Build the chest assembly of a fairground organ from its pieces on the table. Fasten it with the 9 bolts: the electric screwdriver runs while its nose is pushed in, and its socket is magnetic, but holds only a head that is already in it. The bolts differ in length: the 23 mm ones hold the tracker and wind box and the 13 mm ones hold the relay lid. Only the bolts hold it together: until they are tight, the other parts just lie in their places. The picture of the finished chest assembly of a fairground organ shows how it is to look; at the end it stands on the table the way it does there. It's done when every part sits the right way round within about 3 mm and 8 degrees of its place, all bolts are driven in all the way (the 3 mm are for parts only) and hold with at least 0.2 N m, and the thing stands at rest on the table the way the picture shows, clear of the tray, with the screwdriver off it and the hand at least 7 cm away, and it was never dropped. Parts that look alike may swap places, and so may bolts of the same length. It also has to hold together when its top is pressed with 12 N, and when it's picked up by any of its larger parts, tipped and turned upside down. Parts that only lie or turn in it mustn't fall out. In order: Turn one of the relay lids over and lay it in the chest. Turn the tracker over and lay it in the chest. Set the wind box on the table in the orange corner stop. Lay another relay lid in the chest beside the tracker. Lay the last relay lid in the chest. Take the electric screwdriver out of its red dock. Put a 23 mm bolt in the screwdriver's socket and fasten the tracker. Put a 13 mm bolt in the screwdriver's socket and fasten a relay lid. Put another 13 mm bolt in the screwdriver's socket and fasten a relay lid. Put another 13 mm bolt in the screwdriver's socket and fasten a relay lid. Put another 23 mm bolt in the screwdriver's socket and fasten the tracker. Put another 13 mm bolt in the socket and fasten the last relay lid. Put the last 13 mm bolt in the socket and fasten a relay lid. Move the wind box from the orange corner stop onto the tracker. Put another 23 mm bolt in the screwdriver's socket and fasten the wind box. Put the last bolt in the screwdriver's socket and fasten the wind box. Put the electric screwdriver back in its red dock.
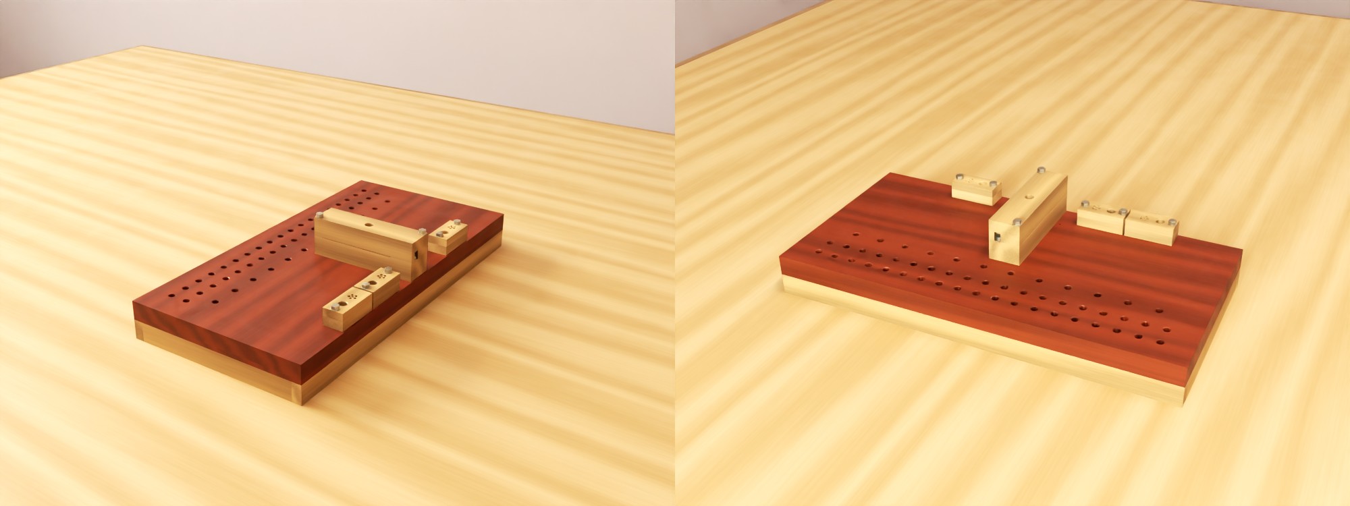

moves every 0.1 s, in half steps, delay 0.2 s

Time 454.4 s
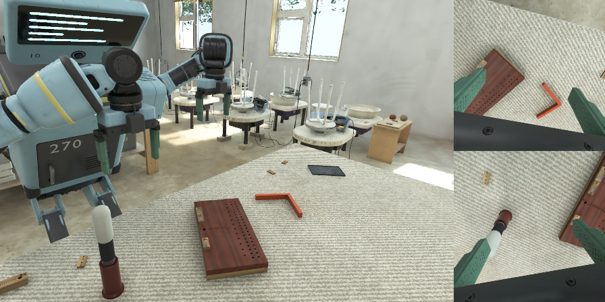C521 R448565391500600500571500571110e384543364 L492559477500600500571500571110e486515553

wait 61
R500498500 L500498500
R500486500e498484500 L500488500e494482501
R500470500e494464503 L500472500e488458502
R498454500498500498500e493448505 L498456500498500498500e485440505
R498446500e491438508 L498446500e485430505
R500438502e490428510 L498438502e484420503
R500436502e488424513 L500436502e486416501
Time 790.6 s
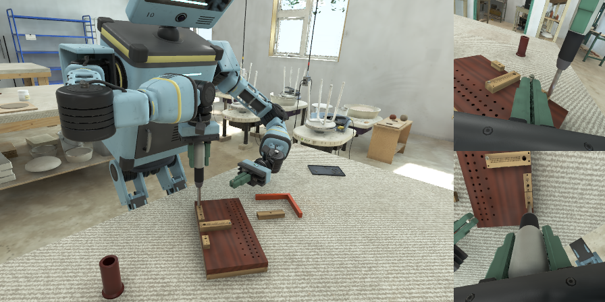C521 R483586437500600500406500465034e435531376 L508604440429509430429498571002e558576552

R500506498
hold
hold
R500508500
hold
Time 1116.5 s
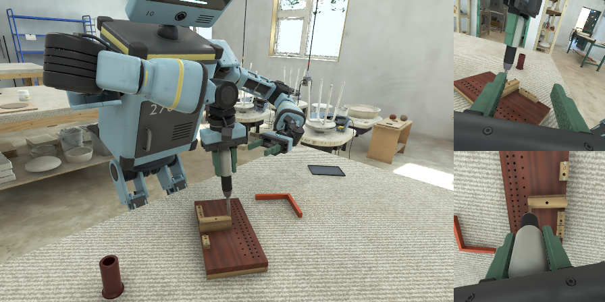C521 R502582417513599504408514464034e432510377 L529581460430504429429500570060e564553572

R471510489513500471500
R476508492510500476500
R485502495507500482500
R493494497504500489500
R498486500
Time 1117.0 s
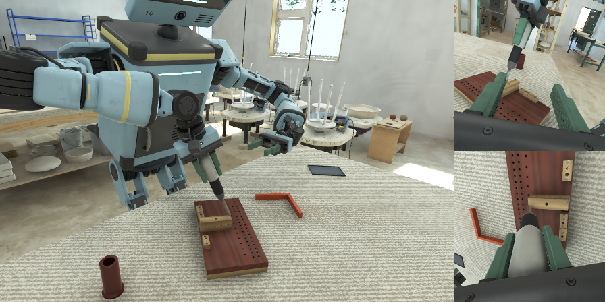C521 R494584413537592513414539467034e409516370 L529581460430504429429500570060e564553572

R500486502502500498500
R500492500
hold
hold
hold
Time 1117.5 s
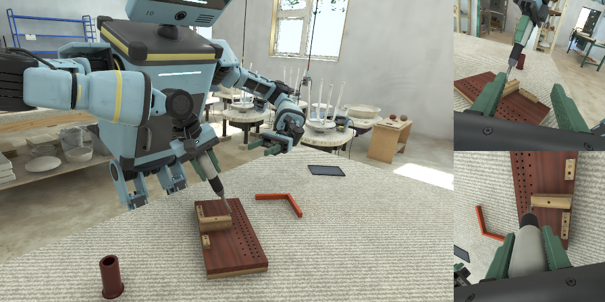C521 R493582413540591515416542467034e404517370 L529581460430504429429500570060e564553572

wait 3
R498496498
R495488495
R487478488500500502500
R476458480499500504500
R464442470497500507500
R451436459496500509500e449468508
R439442449494500513500 Le504496499
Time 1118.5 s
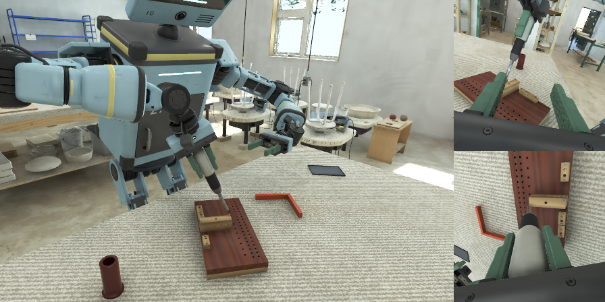C521 R490577411538591515415541467034e400515370 L529581460430504429429500570060e564553572

R429458440495500515500e435488513
R426466433493500516500
R417498431494500520500
R416494427493500518500
R414502425494500520500
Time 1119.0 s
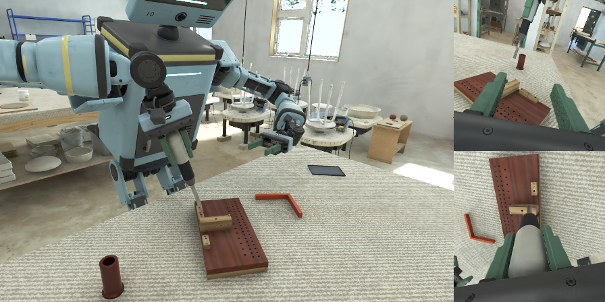C521 R472564394525596509410527465034e381511374 L529582460430504429429500570060e565552572

R414506425494500520500e449512518
R416510425492500520500
R421512428491500518500
R431518438495500515500
R446516452496500513500
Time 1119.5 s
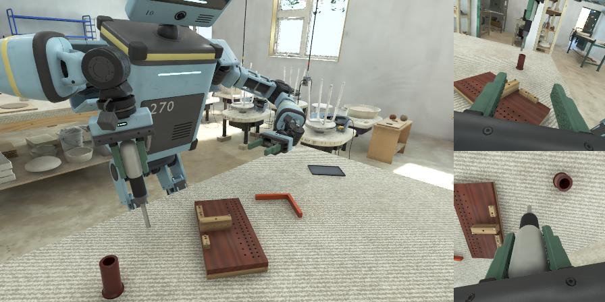C521 R452565376510599503407511464034e369514377 L529581460430504429429500570060e565552571

R465514468496500509500
R482510483
R495504493
hold
R500498500
